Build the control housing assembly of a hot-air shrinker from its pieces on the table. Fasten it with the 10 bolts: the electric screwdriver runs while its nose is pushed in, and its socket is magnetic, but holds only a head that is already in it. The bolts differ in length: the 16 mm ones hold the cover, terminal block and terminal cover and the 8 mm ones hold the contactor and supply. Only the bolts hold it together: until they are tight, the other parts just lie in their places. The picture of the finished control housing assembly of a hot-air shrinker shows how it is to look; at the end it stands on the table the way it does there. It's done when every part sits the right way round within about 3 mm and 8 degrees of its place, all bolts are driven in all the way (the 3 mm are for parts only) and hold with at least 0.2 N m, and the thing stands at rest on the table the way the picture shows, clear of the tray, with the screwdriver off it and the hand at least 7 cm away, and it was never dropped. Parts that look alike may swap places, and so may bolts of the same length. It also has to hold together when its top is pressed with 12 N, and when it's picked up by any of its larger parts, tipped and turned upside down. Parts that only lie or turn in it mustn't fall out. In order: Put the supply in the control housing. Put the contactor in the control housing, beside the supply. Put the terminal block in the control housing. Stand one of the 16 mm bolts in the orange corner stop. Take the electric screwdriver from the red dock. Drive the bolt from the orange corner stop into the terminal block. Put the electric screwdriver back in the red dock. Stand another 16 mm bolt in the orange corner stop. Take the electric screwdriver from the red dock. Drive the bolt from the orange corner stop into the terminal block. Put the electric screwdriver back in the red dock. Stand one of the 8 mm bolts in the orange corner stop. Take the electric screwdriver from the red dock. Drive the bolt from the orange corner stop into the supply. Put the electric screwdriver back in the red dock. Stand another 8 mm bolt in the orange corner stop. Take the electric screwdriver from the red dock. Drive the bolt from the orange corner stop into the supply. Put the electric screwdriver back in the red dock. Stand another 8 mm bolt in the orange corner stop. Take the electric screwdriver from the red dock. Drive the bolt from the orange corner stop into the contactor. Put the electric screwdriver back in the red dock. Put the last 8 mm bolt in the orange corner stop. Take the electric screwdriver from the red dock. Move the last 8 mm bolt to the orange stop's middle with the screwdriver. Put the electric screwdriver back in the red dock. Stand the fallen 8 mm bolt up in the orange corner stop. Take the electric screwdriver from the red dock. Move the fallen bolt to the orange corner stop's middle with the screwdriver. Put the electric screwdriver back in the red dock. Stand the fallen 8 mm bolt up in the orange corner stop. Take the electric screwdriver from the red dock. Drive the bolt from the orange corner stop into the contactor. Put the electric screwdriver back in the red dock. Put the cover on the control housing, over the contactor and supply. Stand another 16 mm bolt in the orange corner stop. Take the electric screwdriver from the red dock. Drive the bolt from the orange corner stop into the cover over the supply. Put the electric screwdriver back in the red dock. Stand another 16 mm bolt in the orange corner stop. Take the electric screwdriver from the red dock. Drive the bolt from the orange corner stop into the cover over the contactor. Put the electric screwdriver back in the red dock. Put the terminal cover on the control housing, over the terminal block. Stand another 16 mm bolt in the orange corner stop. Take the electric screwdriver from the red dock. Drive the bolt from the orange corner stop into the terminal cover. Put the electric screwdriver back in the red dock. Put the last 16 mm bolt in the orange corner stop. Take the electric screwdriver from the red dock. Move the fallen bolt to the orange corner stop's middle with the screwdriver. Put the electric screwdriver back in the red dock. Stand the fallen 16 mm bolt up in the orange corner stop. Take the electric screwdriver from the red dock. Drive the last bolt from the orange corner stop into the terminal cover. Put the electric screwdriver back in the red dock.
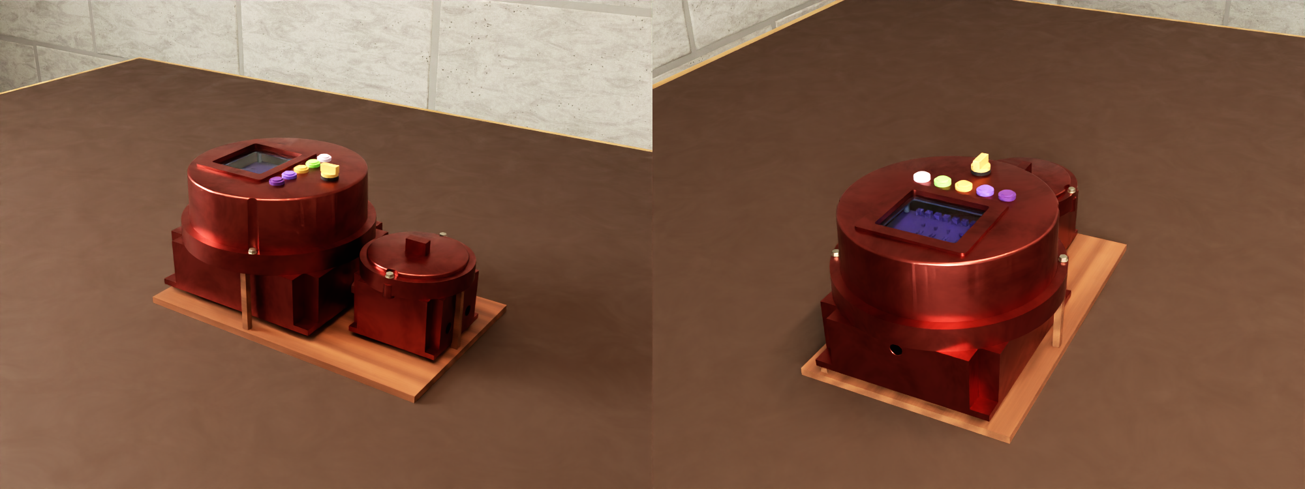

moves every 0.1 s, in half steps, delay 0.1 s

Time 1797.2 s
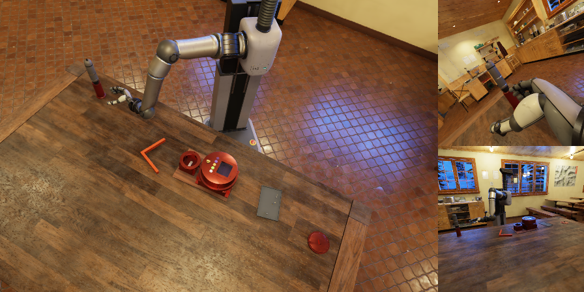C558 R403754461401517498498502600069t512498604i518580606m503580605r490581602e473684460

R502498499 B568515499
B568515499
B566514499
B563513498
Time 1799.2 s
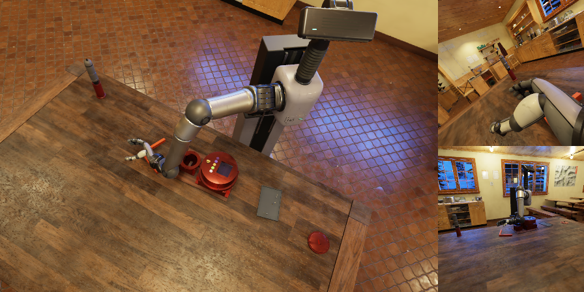C558 R433754394401517499499502600069t512498604i518580606m503580605r490581602e502684393

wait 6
Rt500498500i499502500m500493499r500497500
Rt500496500i497505499m500477491r500482496
Rt500493500i496507499m501461474r501461482
Rt500493499i496506498m502465463r502458462
Rr501472459
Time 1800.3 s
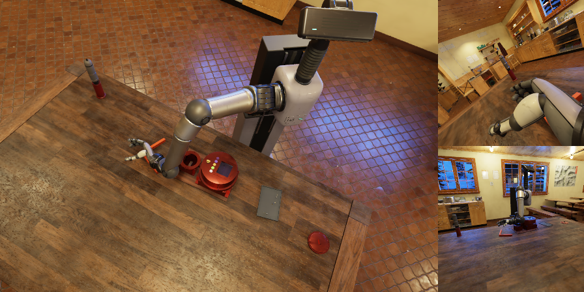C558 R433754394401517499499502600064t512494604i515585605m504557596r490561598e502684393

Rr501490475
Ri500501500m500498494r501498491
Rm500500495r500500495
hold
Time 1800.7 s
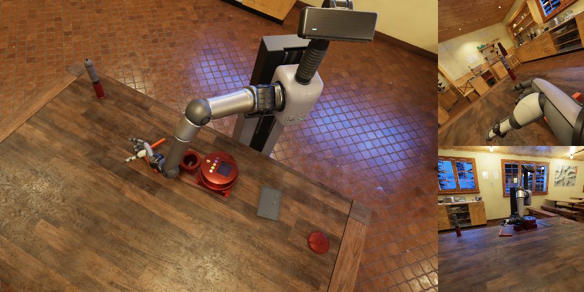C558 R433754394401517499499502600060t512490603i513589604m505537566r491533560e502684393

hold
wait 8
R503498501t501502501i500498501
R513496499501500497500t501508501i500491500
R527494495501498494500t500511497i500489497
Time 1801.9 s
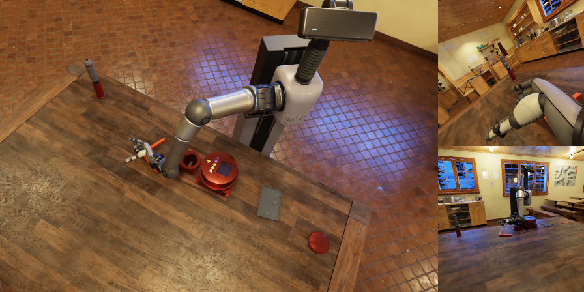C558 R433754394401517499499502600060t512490603i513589604m505537562r491534555e502684393

R550490490504496488500t500512494i500487491
R572488483506496482500i500489487
R594486477507494477500i500490490
R608486473508494474500i501490495
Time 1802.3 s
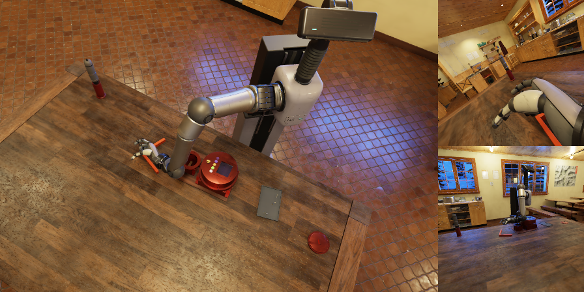C558 R440753393403523497497500600033t516508603i513572597m505537562r491534555e505679392

R616486470509492473500t499495491i501490499
R619488468508492471500t499500488i502488500
R623490466510492470500t500509491i501489500
R625492467510494470500t500510494i500495500e518470506
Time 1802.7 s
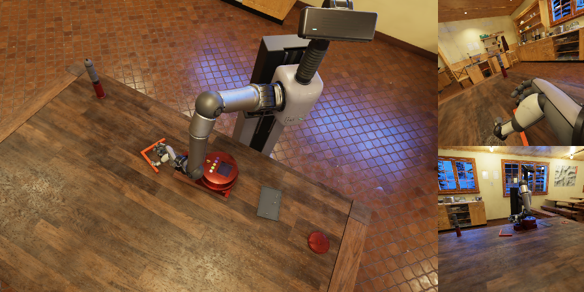C558 R460752387408539494492496600030t513506597i514559592m505537562r491534555e511669390

R625490470510494470500t500509497i500496500
R623490471510492470500t501509499i500498500
R621488472508492471500t501510499
R619490471508492471500t501508500
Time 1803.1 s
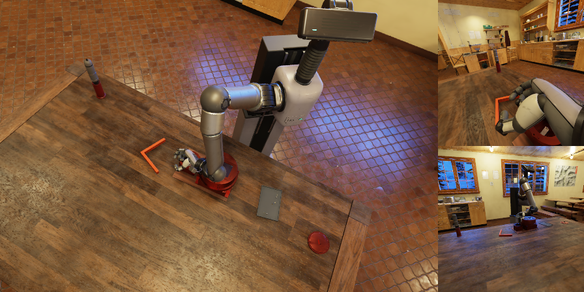C558 R482751381417556492486493599014t513518591i515553592m505537562r491534555e514664391

R619488471509492469500t500501499i501496498
R617486472509492469500t501506497i502490495m500500497r500500498e505498492
R617484472509492469500t501512493i503485491
R618484474510494470500t501512495i502490494r500500497
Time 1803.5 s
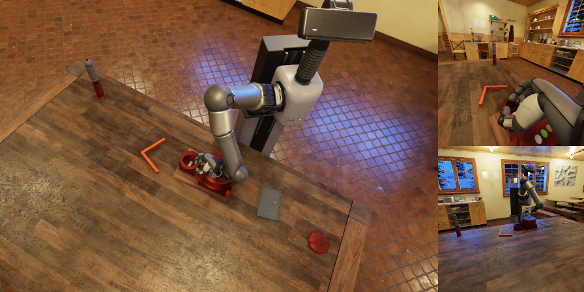C558 R504749375429570491479491597006t514524590i516548590m505537562r491534555e517662390

R621488475510494470500t500499502i498509504m500500502r500500502
R623492475509494469500m500500502
R623500478509492469500t500495503
R622510481509492469500m500500501
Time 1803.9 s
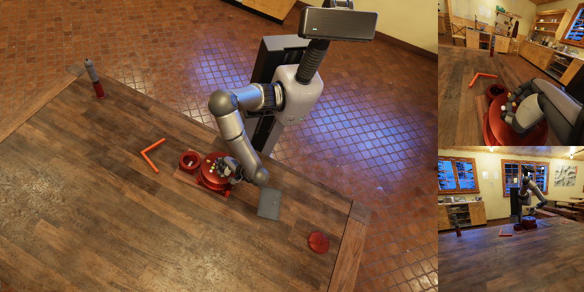C558 R525747370444582493473490596000t515530589i516548590m505537561r491533555e521662385

R621520479509492469500m500500501
R621530479509494469500
R617540479508494471500
R615550480508494471500
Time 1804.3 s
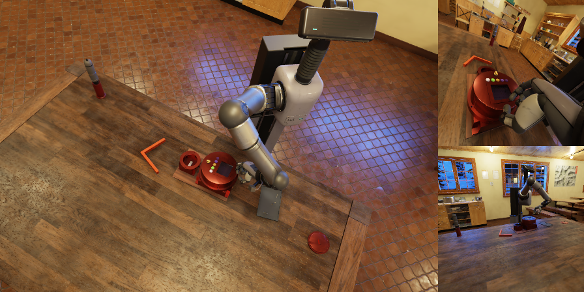C558 R547750366460592495467491594005t515527590i515552591m505537562r491534556e529664376

R611558481508494471500
R609564482508494471500
R604568482506494472500
R602570482506494472500
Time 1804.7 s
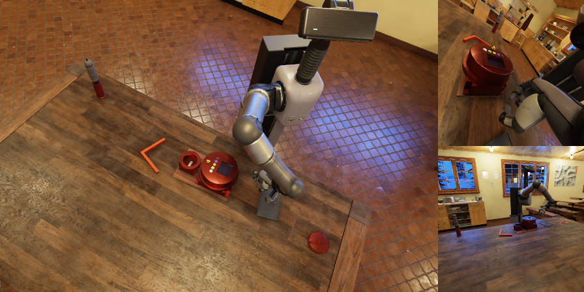C558 R567760362476597499461492592005t515527590i515552591m505537562r491534556e540672367

R599570481506494472500
R595570483505494474500
R581566487503496479500
R561560493502496485500
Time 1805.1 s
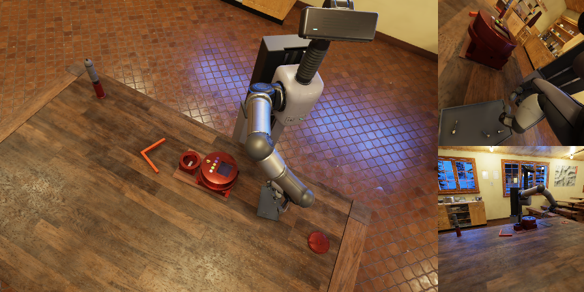C558 R584773359491600502456494590005t515527590i515552591m505537562r491534556e551683360

R536552497501498490500
R518546498
R504530500
R501516502
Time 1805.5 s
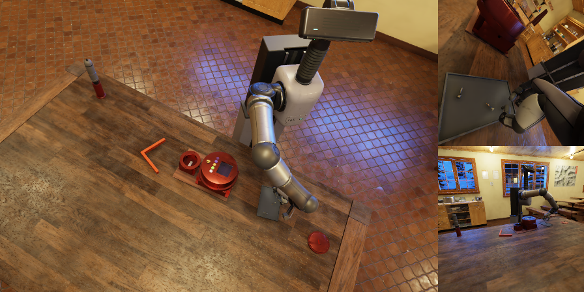C558 R593783357498600503454496589005t515527590i515552591m505537562r491534556e557691358

hold
R501500502
hold
hold
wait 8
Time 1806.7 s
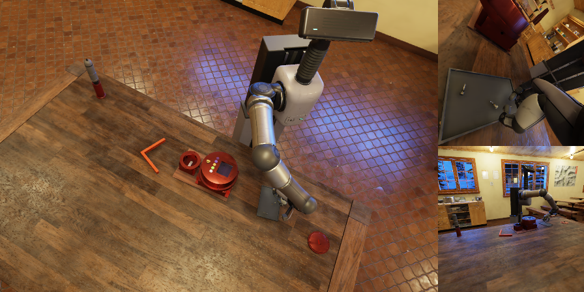C558 R593785357498600503455497589005t515527590i515552591m505537562r491534556e557692358

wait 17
R502498499
R499500491500502500500
R498500485
R499500487
R500500493
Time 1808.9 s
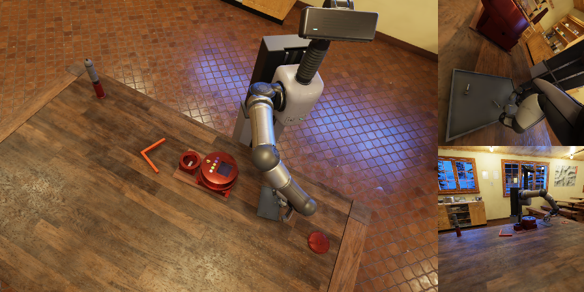C558 R592785355498600503455496589005t515527590i515552591m505537562r491534556e557693358

hold
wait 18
R498502501
R498506501
R497510502500498500500
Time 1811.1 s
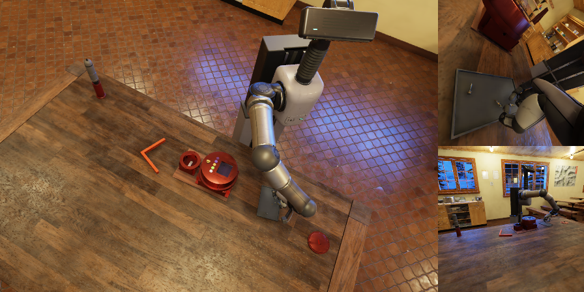C558 R592785355498600503455497589005t515527590i515552591m505537562r491534556e557693358

R497510502
R497510502500498500500
R497510499500498500500
R497512499
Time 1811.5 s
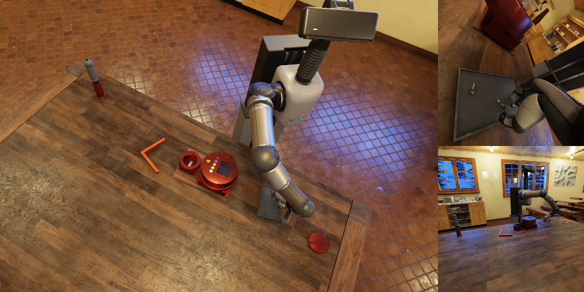C558 R591787355498600503454497589005t515527590i515552591m505537562r491534556e557694358

R498512501500498500500
R500510500
R501508502
R501508502
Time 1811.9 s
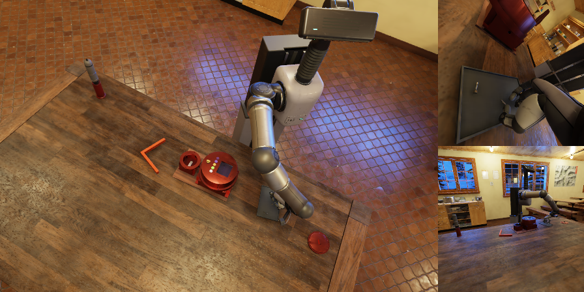C558 R591789355499600503454496588005t515527590i515552591m505537562r491534556e558696358

hold
R501506502
R501504502
R501506502
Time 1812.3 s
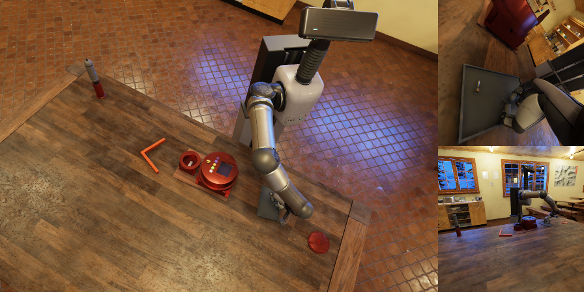C558 R591791355499600503453496588005t515527590i515552591m505537562r491534556e558697357

R500504500
R501498502
hold
hold
hold
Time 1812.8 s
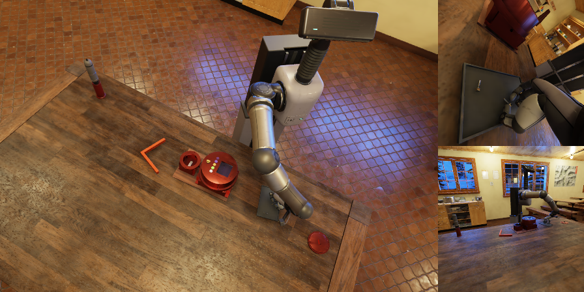C558 R591791355499600503453497588005t515527590i515552591m505537562r491534556e558697357

Rt499500501
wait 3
R499500503t500501499i500499500r500500499
Rt501504498i501497499m500500498r500500498
Rt501505498i501496498m500500497r500500497
R501500502i501496498
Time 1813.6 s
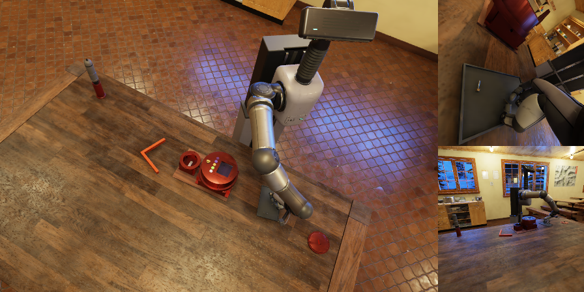C558 R591791355499600503453496588002t515529590i515550591m505537561r491534555e558697357

Ri500498499m500500497r500500498
Rt500502500i500498500m500500497r500500498
R501500502r500500498
Rt500502500i500498500m500500497r500500498
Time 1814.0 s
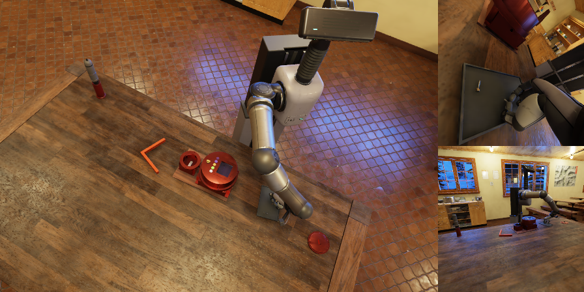C558 R591791355499600503453496588000t515532589i516547590m505537557r491534552e558697357

R501502502r500500498
Rt499497502i499502502m500500505r500500505
Rt499497502m500500507r501500505
Ri499502502
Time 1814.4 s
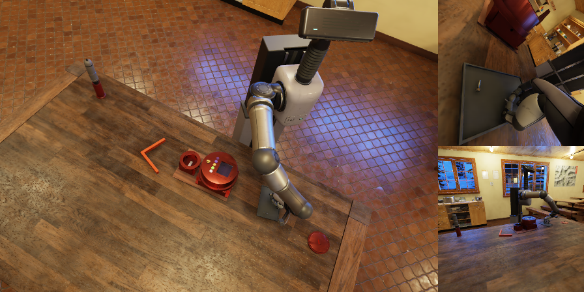C558 R591791355498600503453496588000t515533589i516547590m505536558r491533553e558697357

Ri500501502m500500502
Rm500500501
Rt500500501i500500501
R500500500t500503499i500497499m500500498r499500498
Rt500504498
Ri501497498m500500497r500500497
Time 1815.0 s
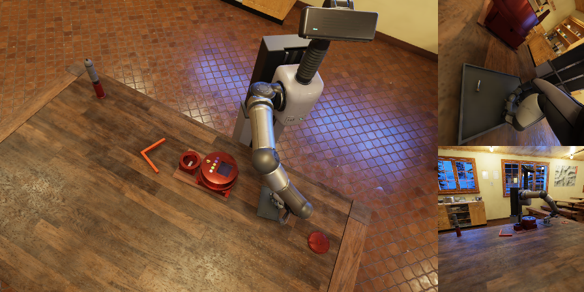C558 R591791355498600503453496588000t515533590i516546591m505537562r492534555e558697357

Ri500498499m500500497
Rr500500498
Rt501502500m500500497r500500498
Rt501503499i500497499r500500498
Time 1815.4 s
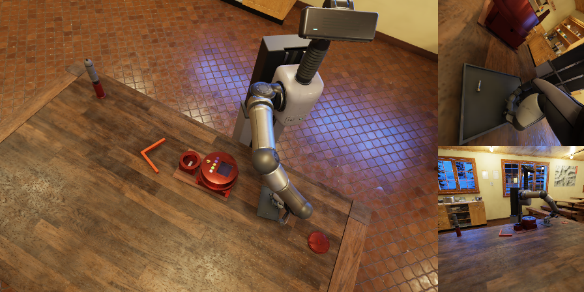C558 R591791355498600503453496588000t514534589i516545590m506537558r492534552e558697357

Rm500500497r500500498
Rr500500498
Rt501503499m500500498r500501498
Rm500501499
Rm500501499r500501499
Rr500501499
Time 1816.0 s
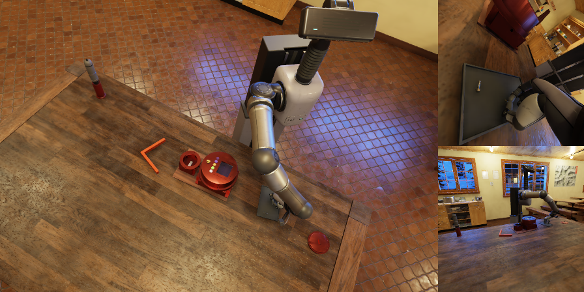C558 R591791355499600503453496588000t514534589i516545591m506537554r492535548e558697357

Re486516500
hold
R501500502t501502499
Rm500500501r500500501
hold
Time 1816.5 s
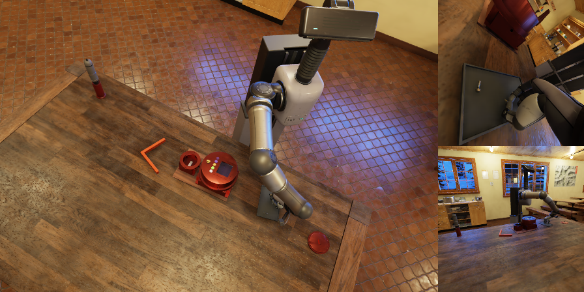C558 R591791355499600503453496588000t515534589i516545591m506538554r492535547e556699357

hold
hold
hold
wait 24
R501494502
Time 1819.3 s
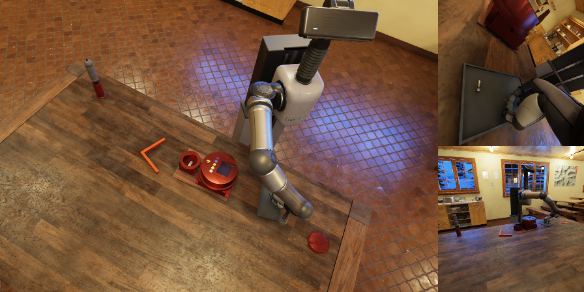C558 R591791355499600503453496588000t515534589i516545591m506538554r492535548e556699357

R501488502t500502500i500498499
R501478502
R501470502
R500450500r500500501
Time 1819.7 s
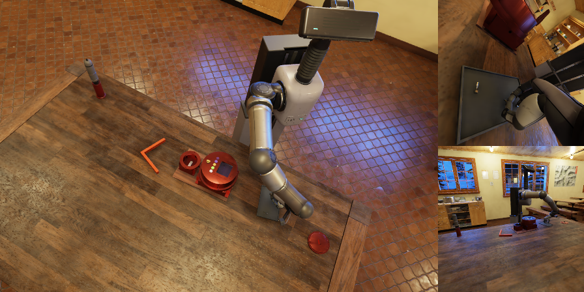C558 R591789355499600503453497588000t515534590i516545591m506538554r492535548e556698358

R500430500m500500501
R499408503t500501500
R500392504
R501384502i500498499
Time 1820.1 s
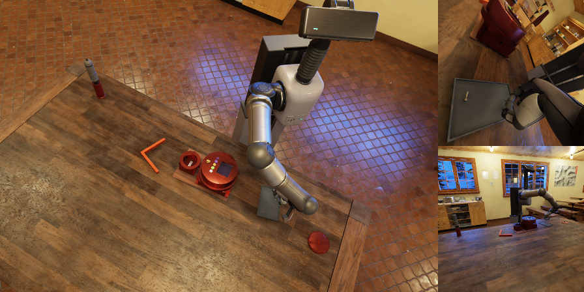C558 R591776355499600503453497588000t515534590i516545591m506538555r492535549e553691358

R503380501t500502499
R504378502m500499501
R502380503
R500388504
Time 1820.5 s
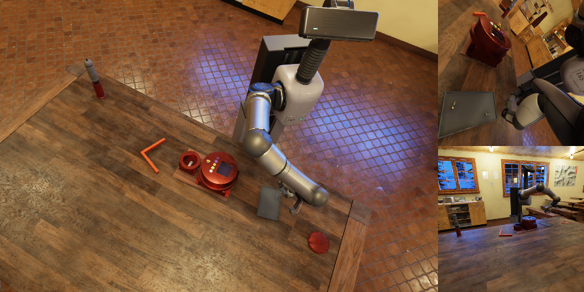C558 R591754355499600503453497588000t515534590i516545591m506537556r492535549e548679362

R499402503
R501426502
R501450502
R503474501
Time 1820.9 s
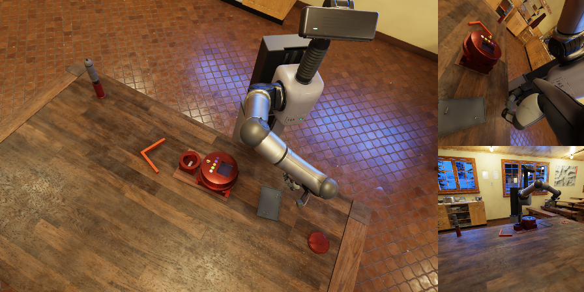C558 R591738355499600503453497588000t515534590i516545591m506537556r492535549e545670366

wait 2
Rr500499501
hold
R501498502
hold
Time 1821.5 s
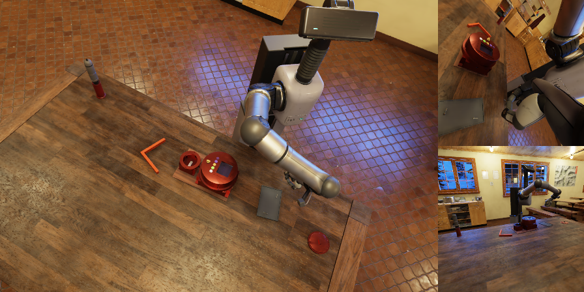C558 R591736355499600503453496588000t515534590i516545591m506537556r492535550e544669367

B500499497
B498496489
B496491476
B495487464
B493483453
